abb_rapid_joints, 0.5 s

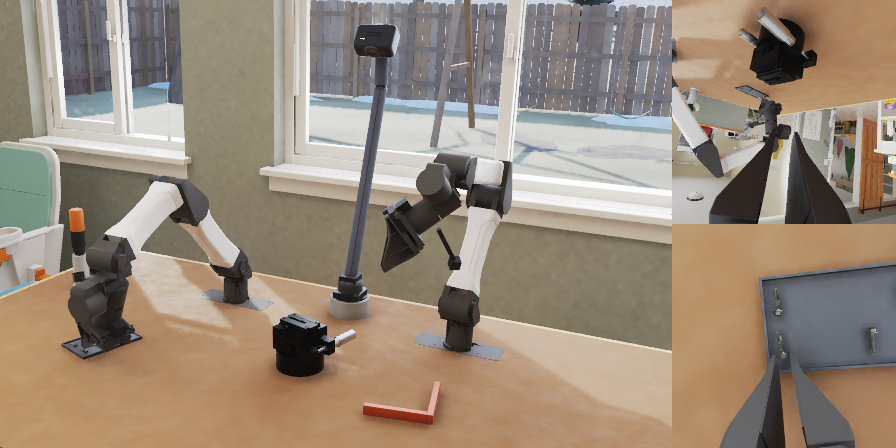R joints -2 42 74 67 110 -80, 479 -412 31, -6 -35 -94, -98 20 -1, 13. L joints 7 -34 112 67 48 -43, 248 187 236, 36 -71 -61, 90 44 1, 17. Camera 1555 667 728, -87 -40 -28, -42 91 2
T_ROB_R: MoveAbsJ [-1.7,41.9,74.0,67.5,110.4,-79.6], vmax, fine, tool0;
T_ROB_R: g_MoveTo 13.2;
T_ROB_L: MoveAbsJ [6.6,-34.4,112.0,66.8,48.3,-43.3], vmax, fine, tool0;
T_ROB_L: g_MoveTo 16.7;

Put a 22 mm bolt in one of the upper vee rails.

T_ROB_R: MoveAbsJ [-1.7,41.6,76.7,65.2,110.8,-80.5], vmax, fine, tool0;
